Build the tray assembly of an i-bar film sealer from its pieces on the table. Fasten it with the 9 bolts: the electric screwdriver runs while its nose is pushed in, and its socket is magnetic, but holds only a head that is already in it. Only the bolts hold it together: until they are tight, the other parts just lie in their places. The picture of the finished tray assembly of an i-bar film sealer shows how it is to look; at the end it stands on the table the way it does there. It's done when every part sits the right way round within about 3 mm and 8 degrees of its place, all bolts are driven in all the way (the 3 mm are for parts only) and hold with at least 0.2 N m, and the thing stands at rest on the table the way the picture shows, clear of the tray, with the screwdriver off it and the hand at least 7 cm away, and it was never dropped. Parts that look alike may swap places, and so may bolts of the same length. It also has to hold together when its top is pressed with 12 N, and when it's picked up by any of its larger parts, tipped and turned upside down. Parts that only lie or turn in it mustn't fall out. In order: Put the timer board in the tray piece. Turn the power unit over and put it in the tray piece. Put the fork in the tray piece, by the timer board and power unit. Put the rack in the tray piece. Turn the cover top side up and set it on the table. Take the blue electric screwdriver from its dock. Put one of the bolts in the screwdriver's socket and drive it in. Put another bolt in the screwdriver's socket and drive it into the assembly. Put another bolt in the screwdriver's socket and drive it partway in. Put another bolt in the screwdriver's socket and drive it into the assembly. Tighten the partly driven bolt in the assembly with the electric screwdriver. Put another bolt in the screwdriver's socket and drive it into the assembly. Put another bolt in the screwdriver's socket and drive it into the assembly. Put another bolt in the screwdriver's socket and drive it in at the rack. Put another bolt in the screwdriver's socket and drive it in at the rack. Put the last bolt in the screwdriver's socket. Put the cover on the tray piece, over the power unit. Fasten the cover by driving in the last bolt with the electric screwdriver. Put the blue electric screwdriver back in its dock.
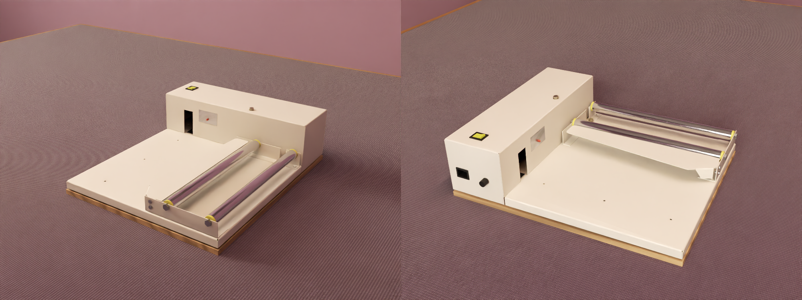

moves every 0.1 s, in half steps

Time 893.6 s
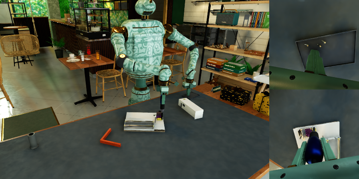C523 R549646540500600499502499400035e480580563 L623684647498600499597502524000e640583699

hold
hold
hold
hold
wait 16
R500506500
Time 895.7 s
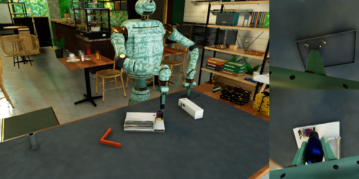C523 R549646540500600499502499400035e480580563 L623684647498600499597502524000e640583699

R498502501
R498498501
R498496501
R498494501
R498494501
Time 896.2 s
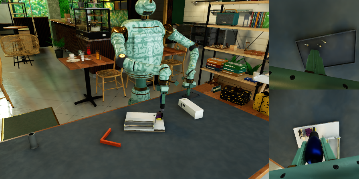C523 R549645540500600498502498400035e479580563 L623684647498600499597502524000e640583699

R500492500
R500490500
R500488500
hold
hold
